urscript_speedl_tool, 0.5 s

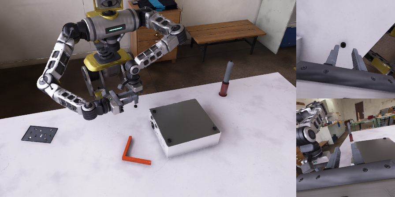R -70 737 886, 86 -1 51, 51 0 -86, 30. L -76 898 1045, 0 100 0, -54 0 84, 36. Base. Camera 1710, 0 65 76, 100 0 0

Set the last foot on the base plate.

speedl(in_tool([0.000, 0.000, 0.000, 0.00, 0.00, 0.00]), a=5) # right
rq_move(185) # right
speedl(in_tool([-0.002, -0.004, 0.015, 0.00, 0.00, 0.00]), a=5) # left
rq_move(172) # left
set_base([0.000, 0.000, 0.000])
